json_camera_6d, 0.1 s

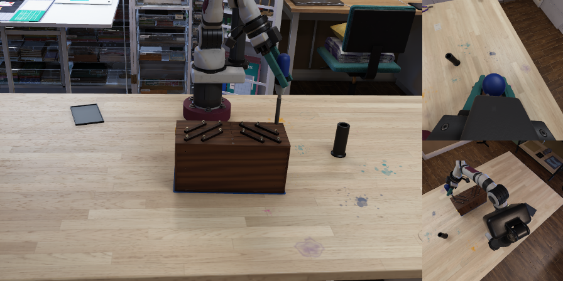R 193 -157 1338, 50 84 22, -35 43 -83, 35. Camera 808, 4 -88 -48
{"arm": {"position": [0.193, -0.157, 1.338], "rotation": [0.791, -0.337, -0.511, -0.352, 0.433, -0.830], "gripper": 0.035}}

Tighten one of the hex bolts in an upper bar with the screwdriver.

{"arm": {"position": [0.192, -0.153, 1.341], "rotation": [0.791, -0.337, -0.511, -0.352, 0.433, -0.830], "gripper": 0.025}}
